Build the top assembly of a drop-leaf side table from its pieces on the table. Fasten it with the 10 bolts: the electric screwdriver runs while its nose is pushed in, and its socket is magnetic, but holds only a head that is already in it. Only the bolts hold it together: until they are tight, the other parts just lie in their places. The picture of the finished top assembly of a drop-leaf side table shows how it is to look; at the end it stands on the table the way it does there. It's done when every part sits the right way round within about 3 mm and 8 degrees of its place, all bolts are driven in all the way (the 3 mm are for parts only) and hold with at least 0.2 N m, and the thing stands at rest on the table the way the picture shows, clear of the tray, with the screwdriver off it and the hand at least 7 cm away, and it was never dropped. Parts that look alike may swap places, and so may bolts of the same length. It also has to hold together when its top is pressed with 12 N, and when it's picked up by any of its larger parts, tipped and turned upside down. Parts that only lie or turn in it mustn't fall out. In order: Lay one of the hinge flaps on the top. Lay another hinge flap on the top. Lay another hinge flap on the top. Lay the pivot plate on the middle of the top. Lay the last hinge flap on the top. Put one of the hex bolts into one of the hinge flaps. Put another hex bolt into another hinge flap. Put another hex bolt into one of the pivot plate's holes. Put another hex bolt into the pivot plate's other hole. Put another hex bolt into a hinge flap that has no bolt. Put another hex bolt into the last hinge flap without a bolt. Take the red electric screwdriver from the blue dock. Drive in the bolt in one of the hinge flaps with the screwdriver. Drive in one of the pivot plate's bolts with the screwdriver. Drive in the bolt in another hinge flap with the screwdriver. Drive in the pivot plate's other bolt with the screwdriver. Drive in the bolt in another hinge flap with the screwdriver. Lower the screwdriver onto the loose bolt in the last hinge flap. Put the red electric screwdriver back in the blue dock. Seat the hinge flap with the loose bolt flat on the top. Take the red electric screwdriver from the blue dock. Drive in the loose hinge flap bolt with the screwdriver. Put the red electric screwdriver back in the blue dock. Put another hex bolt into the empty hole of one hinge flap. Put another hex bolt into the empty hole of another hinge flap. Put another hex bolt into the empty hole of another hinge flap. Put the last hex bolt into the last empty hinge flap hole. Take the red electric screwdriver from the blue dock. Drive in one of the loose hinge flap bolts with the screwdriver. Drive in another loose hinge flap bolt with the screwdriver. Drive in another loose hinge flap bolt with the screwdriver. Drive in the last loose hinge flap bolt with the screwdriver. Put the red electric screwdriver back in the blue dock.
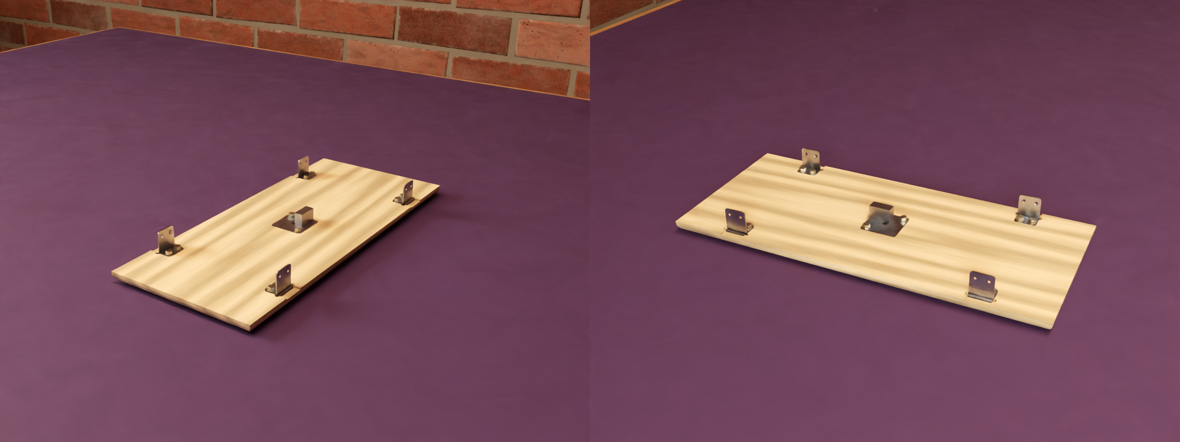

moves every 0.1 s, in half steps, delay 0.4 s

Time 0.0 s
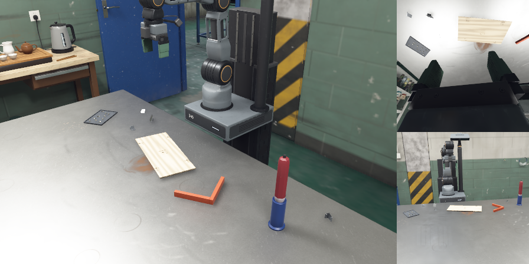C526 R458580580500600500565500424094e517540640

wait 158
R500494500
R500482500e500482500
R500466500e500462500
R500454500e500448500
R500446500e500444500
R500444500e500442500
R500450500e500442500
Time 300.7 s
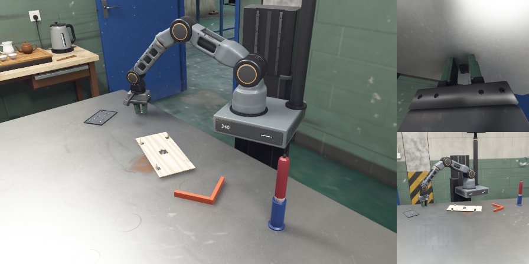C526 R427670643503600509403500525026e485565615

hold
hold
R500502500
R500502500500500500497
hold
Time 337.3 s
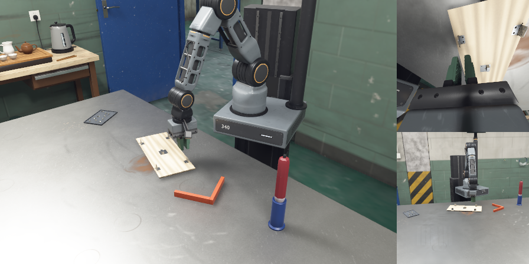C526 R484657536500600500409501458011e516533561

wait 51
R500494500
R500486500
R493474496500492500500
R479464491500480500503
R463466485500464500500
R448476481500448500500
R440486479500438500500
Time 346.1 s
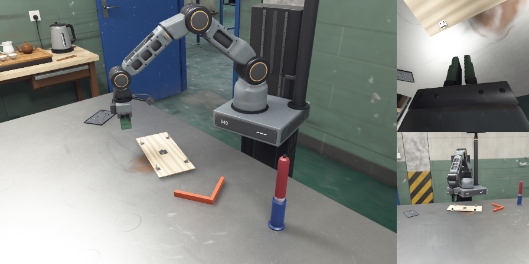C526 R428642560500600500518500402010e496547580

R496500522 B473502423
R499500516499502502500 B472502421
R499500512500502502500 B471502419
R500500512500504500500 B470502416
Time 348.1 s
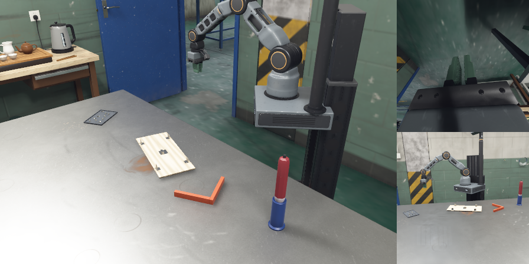C526 R499642717500600500424500435010e551547669

R481500474500492500500 B509501500
R484500482 B519501499
B530501497
R499500503 B541500494
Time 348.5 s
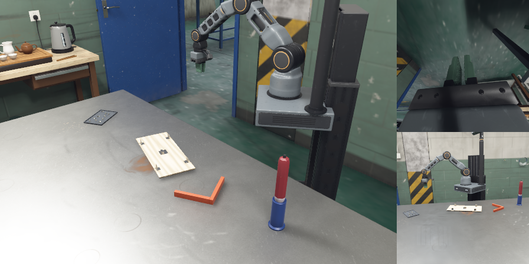C526 R499642716500600500424500434010e552547669

R501502506 B549500494
B555500495
R500500500 B561500497
R497500499 B566500496
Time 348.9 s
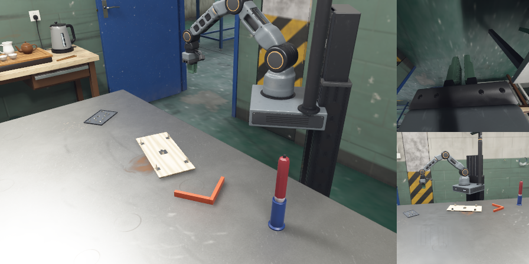C526 R484642714500600500427500432010e539546668

R497500499 B568499497
B567499497
B567499498
R497502499 B562499499
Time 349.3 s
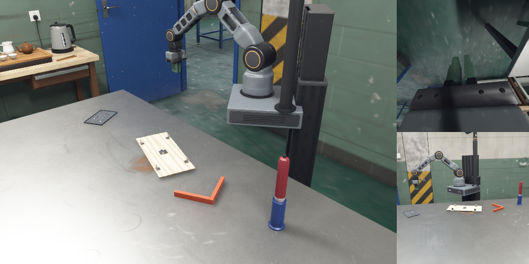C526 R459642719500600500427500432010e513547673

R499500498 B557499499
R499498498500498500500 B550499500
R500498496 B543499501
R500500496 B533499502
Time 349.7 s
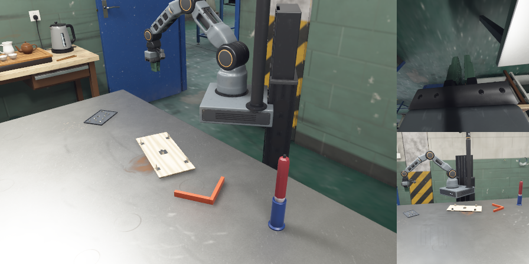C526 R431642724500600500426500432010e485547678

R501498497 B523500502
B511500502
R501498497 B503500504
R497500492500498500500 B500500512
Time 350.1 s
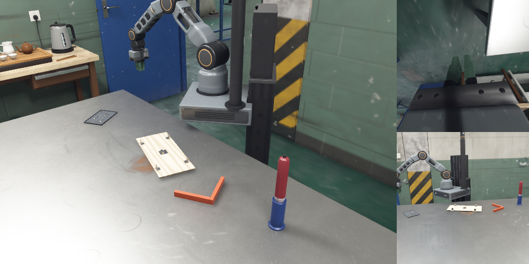C526 R412642727500600500427500432010e467547681

R486500481500494500500 B499500524
R477500467500492500500 B499500537
R474498460500490500500 B500500547
R475500459500490500500 B500500555
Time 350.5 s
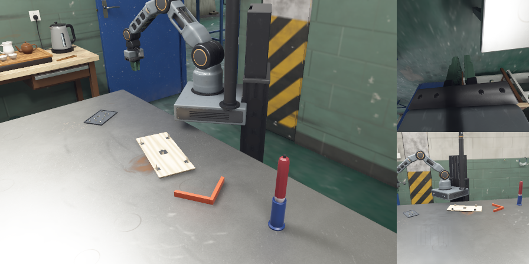C526 R408642726500600500428500431010e463547681

R479500462500492500500 B500500563
R486500464500494500500 B500500569
R489500468500494500500 B500500574
R493500473500494500500 B500500578
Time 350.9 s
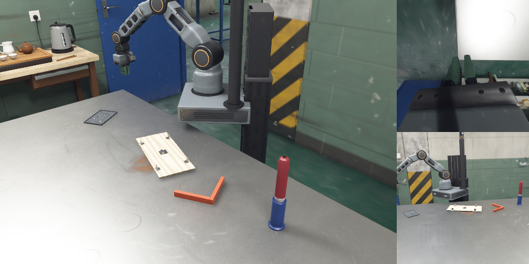C526 R396642706500600500441500419010e459546673

R497498480500496500500 B500500579
R497500486500496500500 B500500579
B500500576
R500500504 B500500573
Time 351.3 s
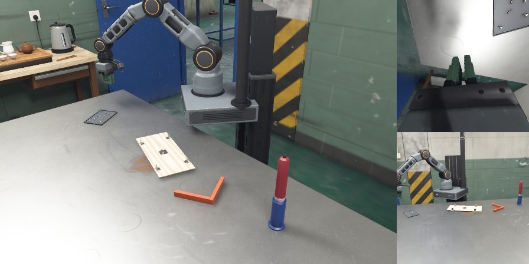C526 R383642665501600500467500406010e452546650

R500500514500504500500 B499500567
R499500520500506500500 B499500559
R498500528498506500500 B500500552
R494500532498506500500 B500500542
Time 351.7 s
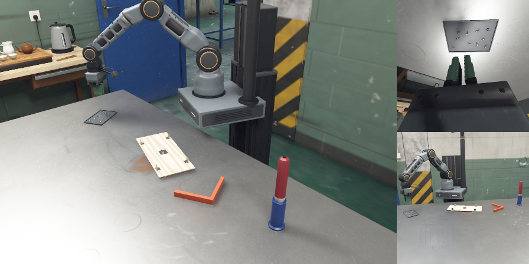C526 R381642634501600501488501401010e451546637

R492500539500508500500 B500500532
R491500545500508502500 B500500520
R490500549500510502500 B500500509
R491500547500510500500
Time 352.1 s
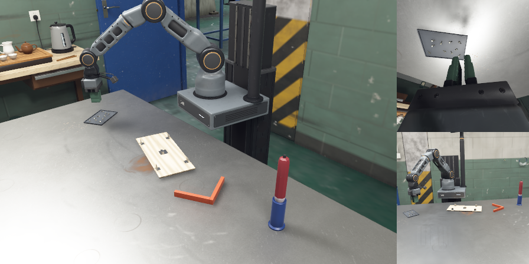C526 R384642615501600500502500400010e453546626

R495500540500508500500
R496500526
R497500512500502500500
R499500504
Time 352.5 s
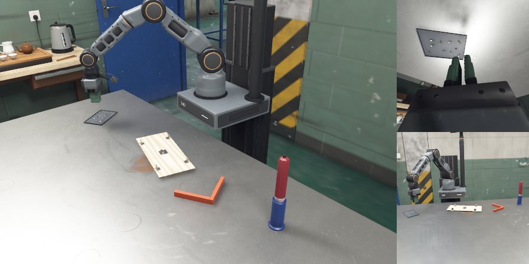C526 R383642618500600500499500400010e453546626

R500500502
hold
hold
hold
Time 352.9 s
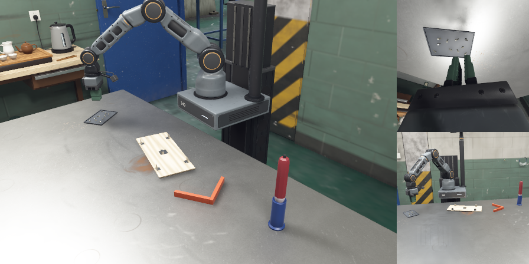C526 R382642622500600500497500400010e453547628

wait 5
E506500
E525500
E551500
E567500
E563500
hold
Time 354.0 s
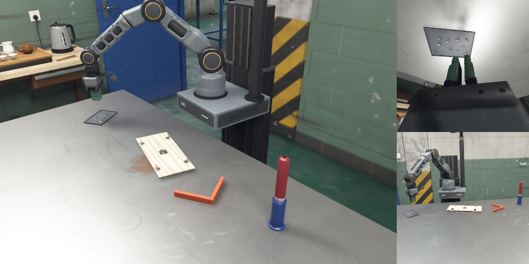C526 R382642622500600500497500400010e453547628

hold
hold
hold
hold
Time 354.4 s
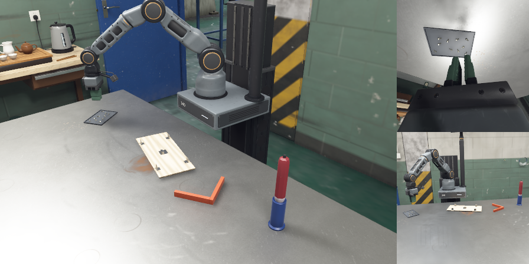C526 R382642622500600500497500400010e453547628

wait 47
R502500517500502500500
R507500539500506500500
R507498551500508500500
R506498552500510500500
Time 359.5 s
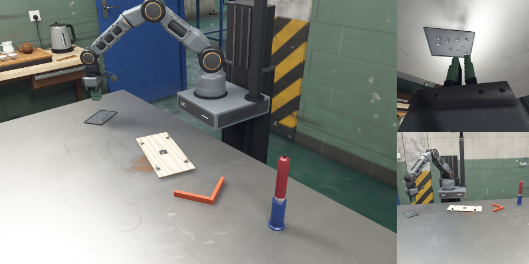C526 R382642622500600500497500400010e453547628

R504500537
hold
hold
R500500500
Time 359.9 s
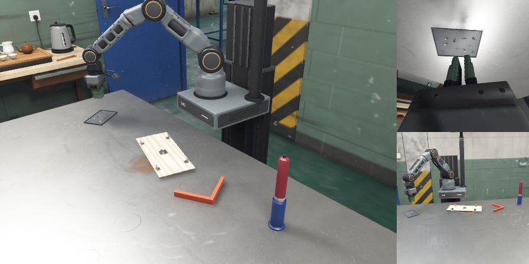C526 R383642630500600500492500400010e454545632

hold
hold
hold
hold
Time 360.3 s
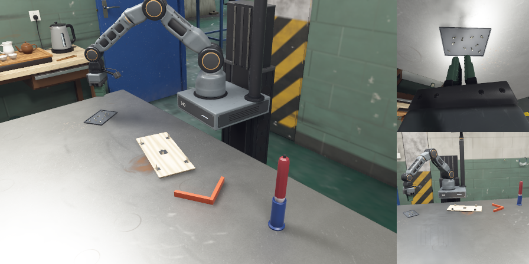C526 R384642634500600500491500400010e454545633

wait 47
R500502500501494498500
R500506500501484498500
R499514502499468497500
R501522503500454496500
R502526504501444494500
R503526502501438494500
R504526505503434495500
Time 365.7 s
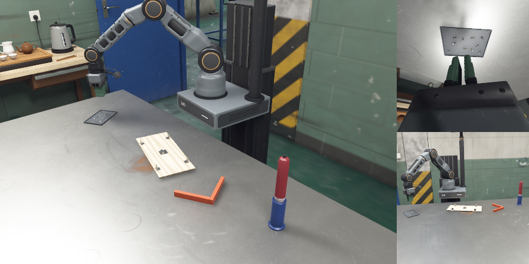C526 R384643634501600500499500400010e453546633

R501524505503436495500
R501526505503436495500
R500526507505436496500
R499528506506436497500
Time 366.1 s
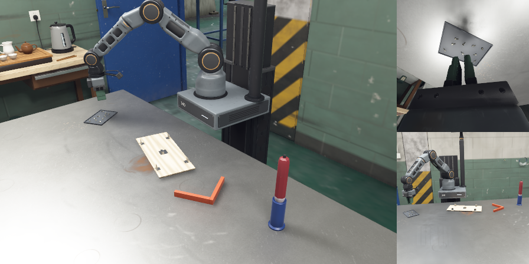C526 R384649634505600502541500409010e450550633

R499526506506436497500
R499526506506434497500
R501524505506436497500
R500520504505442499500
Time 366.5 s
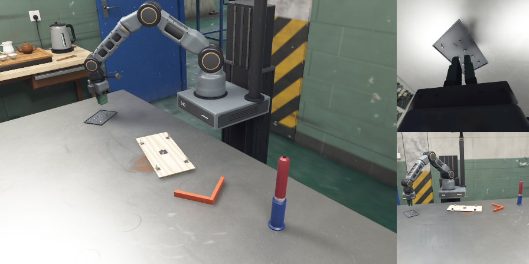C526 R384654636507600507575500434010e448552632

R497518505504450500500
R498514503504464500500
R499510502503478499500
R500504500502490501500
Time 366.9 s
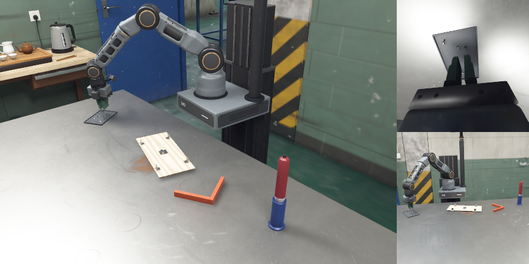C526 R384659637504599514597499477010e447555631

hold
R500500500500500500500
hold
hold
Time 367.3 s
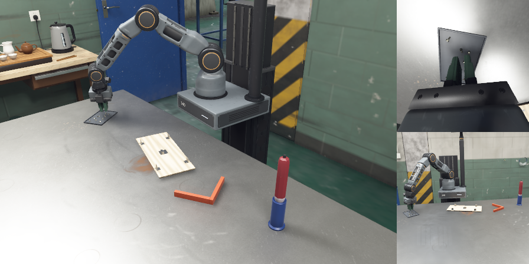C526 R383662637500599517600499505010e446555631

hold
hold
hold
hold
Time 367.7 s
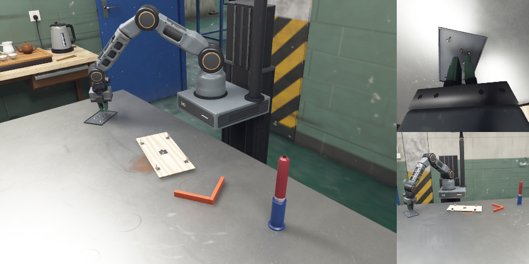C526 R383663637500598517600499506010e446555631

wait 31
R502494501
R502488501
R500484488502498501500
R499484469506498501500
R499496451509498501500
R500512440512496500500
R500520444509496501500
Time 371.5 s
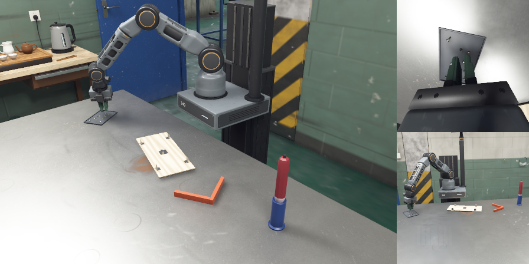C526 R384661637499598518600500507010e447554630

R500514461506498501500
R499508481
hold
R501500498
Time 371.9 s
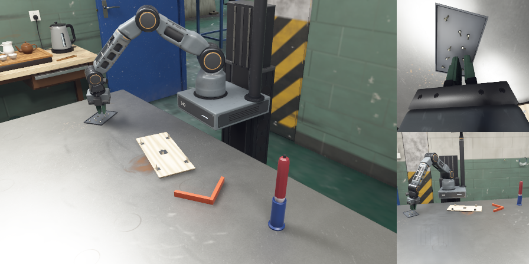C526 R383662625498597525600499510010e447556623

hold
hold
hold
hold
hold
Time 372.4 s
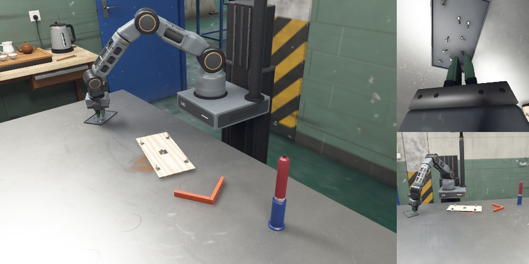C526 R384663623498596526600500510010e446557621

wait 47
R500500504
R499500513500498500500
R498502522498496499500
R497510533
R497518537497498501500
R497520524497498501500
R500520507
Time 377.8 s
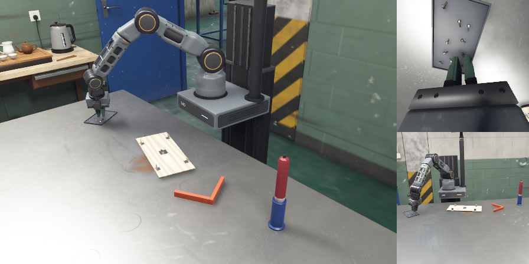C526 R383663625498597526599500510010e446557622

R500514500
R499508502
R499504502
R500502500
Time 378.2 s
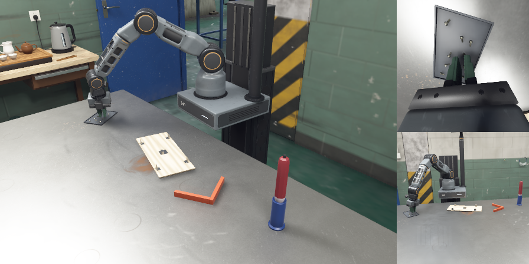C526 R383666630497597524599500512010e445558625

hold
hold
hold
hold
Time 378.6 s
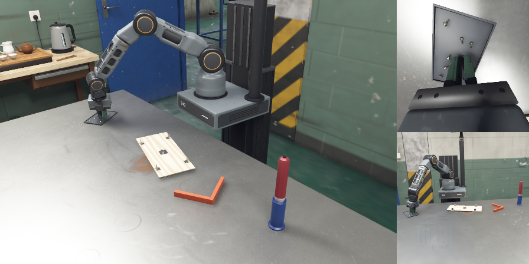C526 R383668631497597524599500512010e444559625

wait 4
R500502500
R501504498
R501504498
R501504498
R500504500
R498506499
R500500500
